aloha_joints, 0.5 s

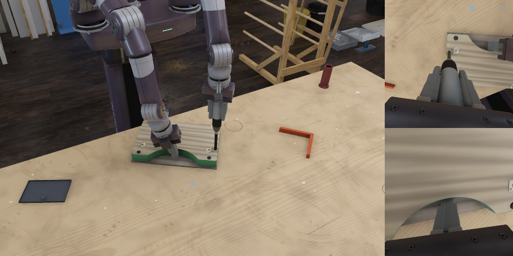R joints -9 69 32 63 54 22 -14, 456 -56 35, -1 31 -95, 48 84 26, 0. L joints -14 58 7 80 -1 37 152, 519 79 200, -3 2 -100, -67 -74 1, 32. Torso joints 845. Base. Camera 1332 -429 899, -70 36 -62, 46 89 -1
[-0.239, 1.018, 0.120, 1.396, -0.018, 0.637, 2.661, 0.34, -0.164, 1.204, 0.565, 1.101, 0.951, 0.383, -0.241, 0.00, 0.845, 0.000, 0.000, 0.000]

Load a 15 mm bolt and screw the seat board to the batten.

[-0.240, 1.010, 0.124, 1.405, -0.025, 0.619, 2.667, 0.24, -0.170, 1.219, 0.567, 1.090, 0.958, 0.381, -0.244, 0.00, 0.845, 0.000, 0.000, 0.000]
